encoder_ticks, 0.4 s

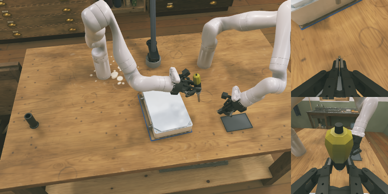R joints 11 42 -20 109 -90 50 -31, 420 135 226, -9 93 -36, 99 11 1, 32. L joints -36 54 -37 96 4 55 119, 472 298 54, -22 -47 -85, -90 43 0, 2. Camera 1148 -213 1131, -61 8 -79, 14 99 0
2174,2525,1823,3291,1025,2621,1692,32,1642,2665,1621,3138,2099,2671,3403,2

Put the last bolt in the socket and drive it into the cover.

2185,2556,1815,3293,974,2610,1747,0,1535,2738,1565,3200,1994,2623,3427,0
